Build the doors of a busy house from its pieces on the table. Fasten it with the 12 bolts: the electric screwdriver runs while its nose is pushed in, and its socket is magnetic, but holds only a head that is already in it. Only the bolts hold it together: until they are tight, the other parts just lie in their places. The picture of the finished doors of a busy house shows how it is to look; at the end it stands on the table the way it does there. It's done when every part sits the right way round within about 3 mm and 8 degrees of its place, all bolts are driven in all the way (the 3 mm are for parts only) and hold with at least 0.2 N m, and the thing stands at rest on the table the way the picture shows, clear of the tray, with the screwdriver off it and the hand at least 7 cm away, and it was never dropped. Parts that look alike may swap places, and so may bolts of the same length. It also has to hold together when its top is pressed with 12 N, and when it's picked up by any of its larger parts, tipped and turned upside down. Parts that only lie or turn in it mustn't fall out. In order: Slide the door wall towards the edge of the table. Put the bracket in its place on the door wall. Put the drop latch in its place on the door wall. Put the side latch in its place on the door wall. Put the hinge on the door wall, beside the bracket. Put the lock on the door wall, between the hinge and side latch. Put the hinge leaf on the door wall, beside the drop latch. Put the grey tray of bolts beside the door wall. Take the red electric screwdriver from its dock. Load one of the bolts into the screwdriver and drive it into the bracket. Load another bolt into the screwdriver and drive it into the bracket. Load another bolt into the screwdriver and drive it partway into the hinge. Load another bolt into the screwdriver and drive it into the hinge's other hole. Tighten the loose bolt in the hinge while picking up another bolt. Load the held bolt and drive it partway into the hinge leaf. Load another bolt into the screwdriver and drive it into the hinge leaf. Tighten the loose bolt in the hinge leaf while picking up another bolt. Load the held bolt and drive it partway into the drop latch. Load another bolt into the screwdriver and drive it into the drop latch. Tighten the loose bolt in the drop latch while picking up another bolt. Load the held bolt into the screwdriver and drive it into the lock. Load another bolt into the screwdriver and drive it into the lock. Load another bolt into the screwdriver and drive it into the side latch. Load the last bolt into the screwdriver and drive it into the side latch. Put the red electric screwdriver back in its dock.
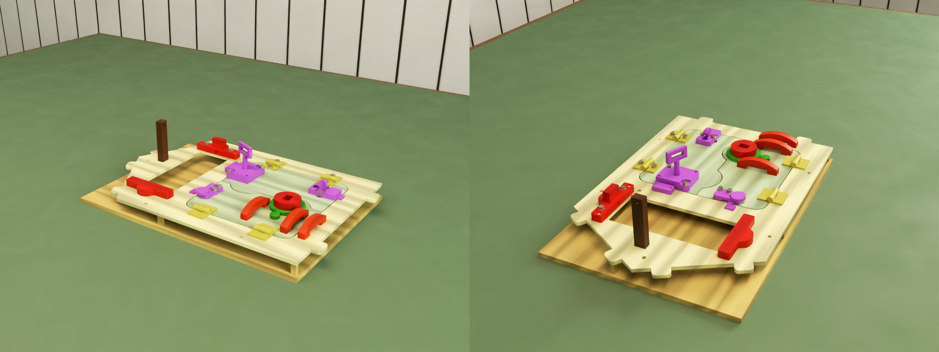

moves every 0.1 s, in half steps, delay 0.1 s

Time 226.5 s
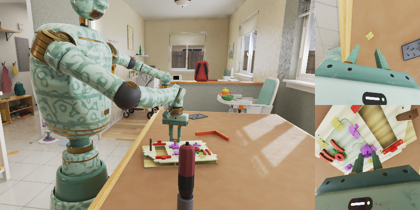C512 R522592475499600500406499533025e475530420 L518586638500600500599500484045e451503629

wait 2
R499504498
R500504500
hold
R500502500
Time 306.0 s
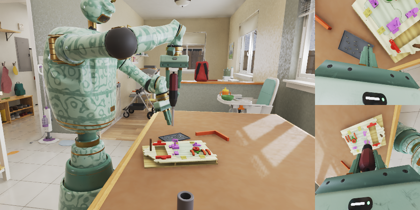C512 R519529468499600501400499498034e477489411 L518581504538591486433517427002e490543582

R519500593 L499490469463476438500
R516506578 L497488471460478437500
R511510560e523514549 L495486472456480438500
R506510534 L493484471454484439500
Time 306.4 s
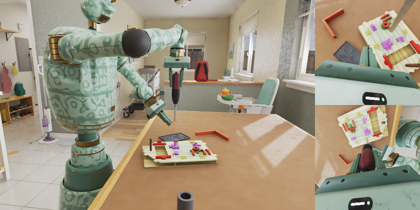C512 R523530485499600501400499498034e484489424 L518579498575561474455518412002e482551584

R503510515 L490484471455488441500
L490490471458492444500
L490498471460494452500
R498496501 L498506472471498464500
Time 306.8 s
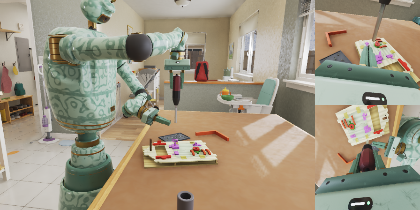C512 R524532487499600501400499498034e485491426 L517577492593519468467504406002e475556580

L510512476483498478500
L519512482
L519508489
L512502497
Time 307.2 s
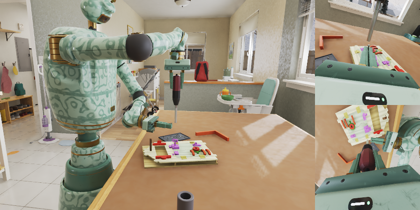C512 R524532487499600501400499498034e485491426 L519579488594507468468500405002e474557576

hold
hold
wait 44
L502500499
L506500498
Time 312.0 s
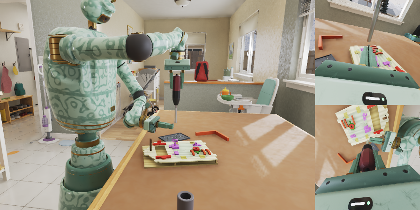C512 R524532487499600501400499498034e485491426 L521579488594507468468500405002e475557575

L509498499
L511498498
L511498498
L506494498
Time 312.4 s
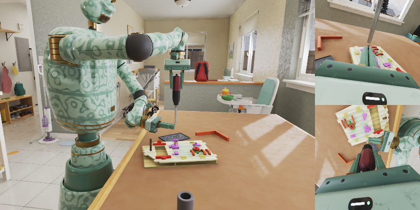C512 R524532487499600501400499498034e485491426 L523579487594507468468500405002e476556575

L502492499
L498490501
L498490501
L498490501499500498500
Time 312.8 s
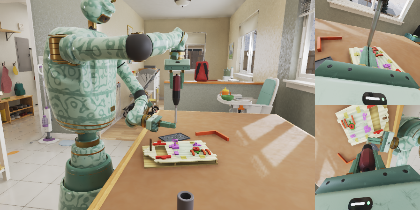C512 R524532487499600501400499498034e485491426 L523578487594508468468500405002e476556575

L498488501
L498486501
L498486501
L500486500
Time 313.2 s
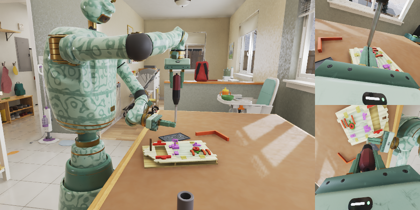C512 R524531487499600501400499498034e485490426 L523577487594508468468500405002e476556575

hold
L499490498
hold
hold
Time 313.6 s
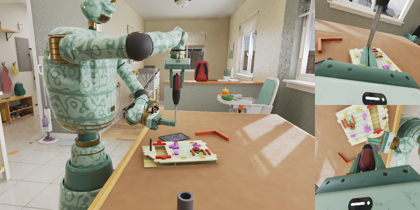C512 R524531487499600501400499498034e485490426 L523576487594508468468500405002e476555576

hold
hold
hold
hold
